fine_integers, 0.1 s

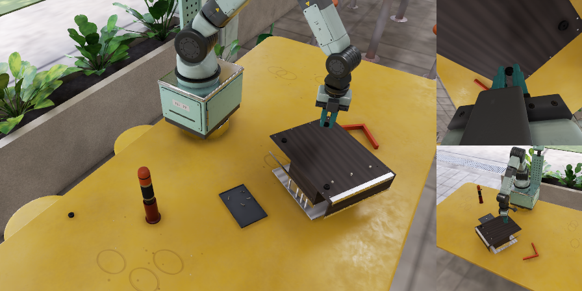R 468 28 210, -1 6 -100, -95 -31 -1, 16. Camera 673 -879 911, -42 60 -68, 82 57 0
46835,2794,20987,-25061,18238,669,1647

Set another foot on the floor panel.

46738,7740,19888,-26363,16830,418,45
